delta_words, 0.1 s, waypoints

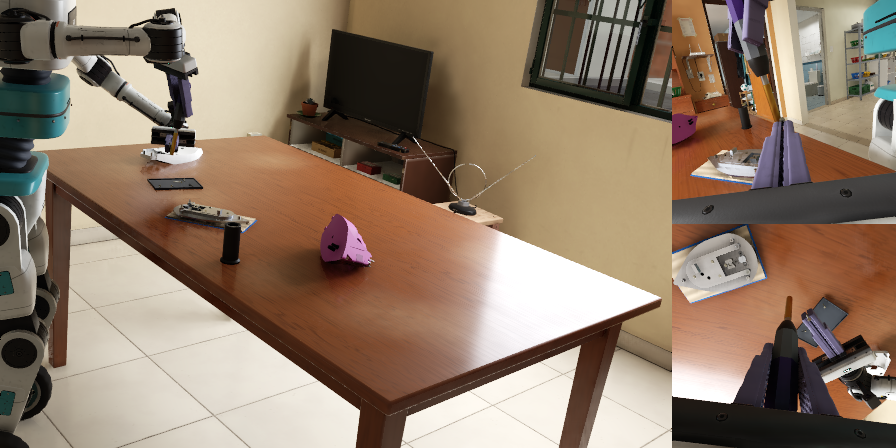R -371 460 2183, 16 94 31, -78 -7 62, 29. L -410 581 2221, 12 0 -99, -99 0 -12, 2. Base. Camera 726, 4 32 95, 99 -12 0

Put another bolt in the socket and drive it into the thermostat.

R left 18 up 28 away 23 tipaway 2 ccw 2 tipright 4 close 10 L right 0 tipaway 0 close 1 B500500500
